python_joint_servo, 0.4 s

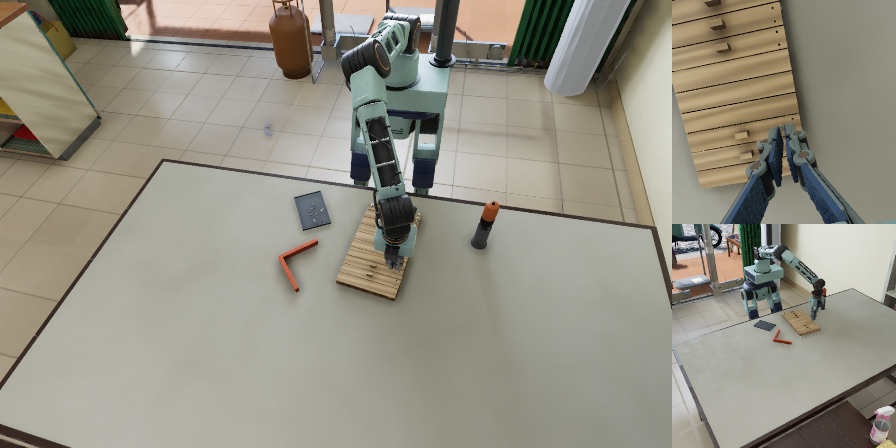R joints 9 69 33 63 -33 65 27, 628 85 77, -13 1 -99, 6 100 0, 6. Torso joints 397. Base. Camera 1201 130 1025, -57 -20 -80, -23 97 -8
arm.servo_j([0.156, 1.201, 0.581, 1.091, -0.570, 1.136, 0.479])
arm.gripper.move(0.006)
torso.move(0.397)
base.move(0.000, 0.000, 0.000)

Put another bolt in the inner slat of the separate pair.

arm.servo_j([0.097, 1.311, 0.574, 0.894, -0.529, 1.245, 0.493])
arm.gripper.move(0.000)
